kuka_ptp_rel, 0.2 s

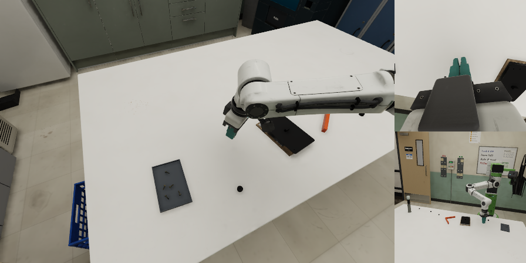R joints 66 83 -109 120 72 -73 31, 789 -96 61, 8 4 -100, 45 -89 0, 6. Torso joints 380. Base. Head -25 52. Camera 510 163 534, 56 -26 -79, -42 -91 0

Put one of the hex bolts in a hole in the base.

PTP_REL {A1 -2.87, A2 1.78, A3 0.27, A4 -9.84, A5 8.78, A6 -5.33, A7 -2.33}
GRIP(3.6)
SET_torso({t1 5.7})
